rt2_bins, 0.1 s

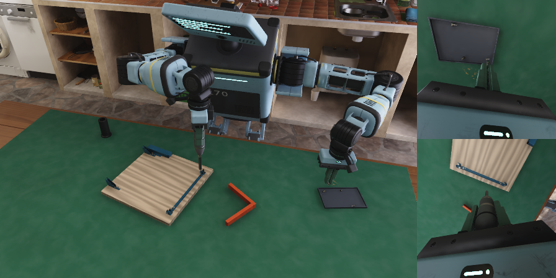R 515 -9 253, 1 -3 -100, -94 -34 0, 35. L 396 433 65, 1 -6 -100, 18 -98 6, 2. Base. Camera 1317 261 889, -76 -23 -60, -27 96 -1

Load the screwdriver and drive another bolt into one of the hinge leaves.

0 128 127 128 128 128 137 197 133 111 129 115 125 108 254 128 128 128
